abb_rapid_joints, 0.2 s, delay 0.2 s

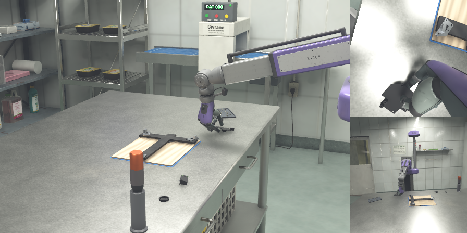R joints 7 74 182 -10 -78 -68, 635 -140 28, -33 -66 -67, 29 60 -74, 3, tips 15 32 122, 16 63 122, 6 36 87, -9 31 79, -18 32 70. Torso joints 684. Base. Camera 56 1738 652, 37 -89 -28, -92 -38 -1
MoveAbsJ [7.3,74.2,181.6,-10.5,-78.0,-68.5], vmax, fine, tool0;
g_MoveTo 2.5;
Set_thumb [14.8,32.3,121.8];
Set_index [15.9,63.3,122.4];
Set_middle [6.4,36.3,86.6];
Set_ring [-8.6,30.9,78.6];
Set_little [-18.1,32.3,70.3];
Set_torso [684.4];
Set_base [0.0,0.0,0.0];

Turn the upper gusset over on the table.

MoveAbsJ [7.6,74.2,180.0,-10.5,-77.9,-68.7], vmax, fine, tool0;
g_MoveTo 2.9;
Set_thumb [14.8,31.6,122.1];
Set_index [15.1,63.2,122.1];
Set_middle [5.7,36.1,87.2];
Set_ring [-8.6,31.1,78.5];
Set_little [-17.7,32.8,70.5];
